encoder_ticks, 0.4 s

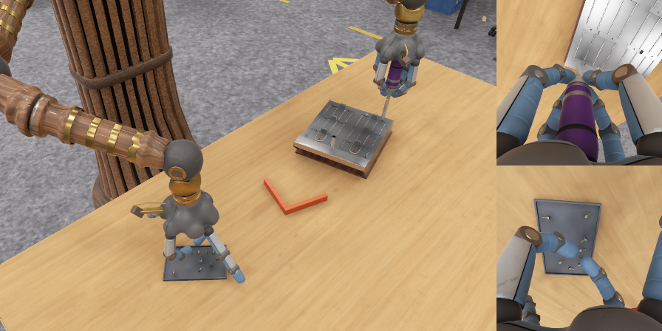R joints 49 74 -106 83 75 -73 -59, 723 -327 794, -1 0 -100, -13 99 0, 13, tips 0 -16 163, 146 0 158, 0 16 162, -146 0 158. L joints 51 62 -70 83 59 -102 104, 761 402 938, 2 -2 -100, -15 -99 2, 21, tips 0 21 177, 22 0 178, 0 -20 177, -19 0 178. Torso joints 365. Base. Camera 1260 -660 1630, -53 51 -68, 69 72 0
2610,2891,847,2997,2906,1214,1378,13,0,-16,163,146,0,158,0,16,162,-146,0,158,2634,2750,1256,2995,2719,885,3233,21,0,21,177,22,0,178,0,-20,177,-19,0,178,365,0,0,2048

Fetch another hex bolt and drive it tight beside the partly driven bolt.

2610,2891,847,2997,2906,1214,1378,13,0,-16,163,146,0,158,0,16,162,-146,0,157,2635,2749,1256,2995,2719,885,3231,6,1,5,167,-8,-1,158,0,6,160,11,-1,158,365,0,0,2048
